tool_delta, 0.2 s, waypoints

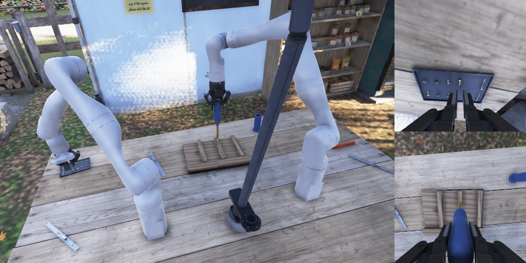R 72 581 1073, 1 100 0, 99 -1 16, 32. L -684 789 922, -18 93 33, -88 0 -48, 10. Camera 1596, -3 56 83, 100 5 0

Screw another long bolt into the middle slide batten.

R500500499500500500490 L504499510500500500500
